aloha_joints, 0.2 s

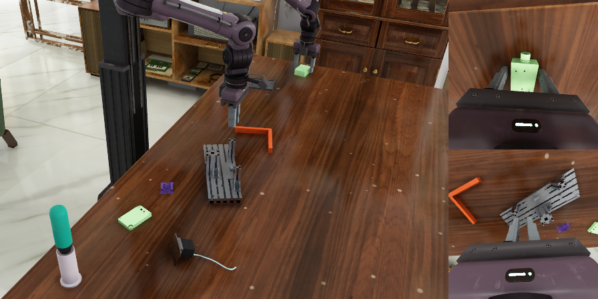R joints 97 58 -117 102 -69 -1 -46, 455 -299 173, 0 0 -100, -1 -100 0, 16. L joints 68 46 -119 31 -49 26 -9, 494 563 19, 1 0 -100, 99 -15 1, 65. Torso joints 808. Base. Camera 844 -1480 873, -28 79 -54, 93 36 4
[1.180, 0.798, -2.069, 0.548, -0.854, 0.462, -0.149, 0.59, 1.691, 1.013, -2.033, 1.785, -1.198, -0.011, -0.810, 0.14, 0.808, 0.000, 0.000, 0.000]

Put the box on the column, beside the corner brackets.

[1.180, 0.790, -2.075, 0.537, -0.858, 0.469, -0.152, 0.22, 1.691, 1.013, -2.033, 1.784, -1.197, -0.011, -0.811, 0.14, 0.808, 0.000, 0.000, 0.000]
